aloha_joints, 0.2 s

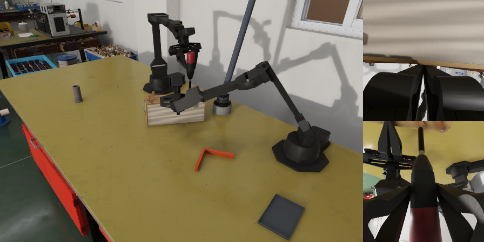R joints 70 -8 100 1 41 -1, 214 -31 287, 24 70 -67, -94 33 1, 35. L joints 49 38 77 78 72 -111, 272 -65 135, -57 -76 -31, 80 -60 -1, 0. Camera 1002 781 664, -58 -64 -50, -74 67 1
[0.858, 0.668, 1.345, 1.360, 1.253, -1.931, 0.00, 1.229, -0.147, 1.748, 0.015, 0.709, -0.011, 0.54]

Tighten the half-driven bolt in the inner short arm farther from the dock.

[0.858, 0.668, 1.345, 1.360, 1.253, -1.931, 0.00, 1.195, -0.198, 1.800, 0.016, 0.705, -0.010, 0.38]
